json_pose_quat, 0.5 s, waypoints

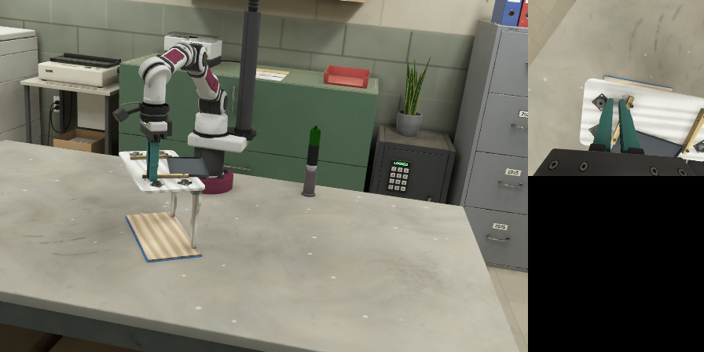R 534 4 207, -1 0 -100, -77 -64 1, 10. Camera 1778 473 669, -94 -15 -32, -19 98 9
{"arm": {"position": [0.534, 0.004, 0.207], "rotation": [0.003, 0.904, -0.427, -0.001], "gripper": 0.010}}

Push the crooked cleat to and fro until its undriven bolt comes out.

{"arm": {"position": [0.534, 0.004, 0.224], "rotation": [0.003, 0.864, -0.504, -0.001]}}
